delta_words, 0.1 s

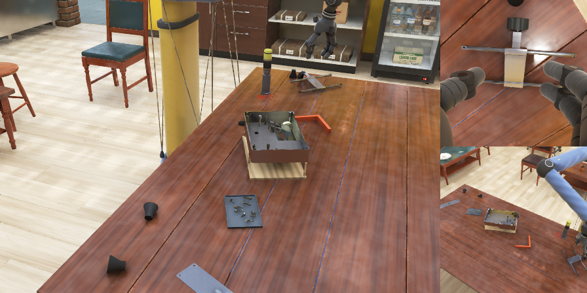R 466 593 1984, -13 98 13, 89 6 46, 73, tips 0 -49 177, 15 47 178, -15 47 178. Base. Camera 757, 0 48 87, 100 -1 0

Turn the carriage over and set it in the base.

R right 3 down 42 near 8 tipaway 3 open 1t500500500i500500500m500500500 B500500500
